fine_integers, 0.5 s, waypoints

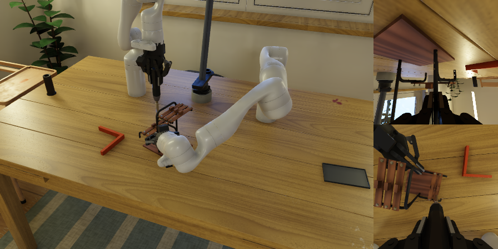R 364 -60 271, 0 0 -100, -10 -100 0, 30. L 472 -6 96, -69 -59 -42, 64 -77 0, 6. Camera 1344 449 814, -77 -30 -57, -36 93 -1
36417,-5962,27078,31342,-1503,-19,3036,47213,-629,9619,22266,8086,-14268,619

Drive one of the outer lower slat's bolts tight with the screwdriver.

43858,-8443,26477,31379,-1495,55,2048,47144,-539,8840,22347,8136,-14153,0
